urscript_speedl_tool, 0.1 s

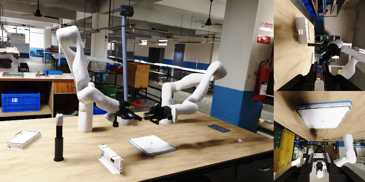R 27 355 1176, 80 42 42, -47 0 88, 30. L 88 355 1209, -88 11 -47, -10 -99 -6, 13. Camera 551, 1 18 98, 100 -8 0

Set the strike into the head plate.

speedl(in_tool([0.000, 0.000, 0.000, 0.00, 0.00, 0.00]), a=5) # right
rq_move(255) # right
speedl(in_tool([-0.009, 0.002, 0.063, 0.00, 0.00, 0.00]), a=5) # left
rq_move(216) # left
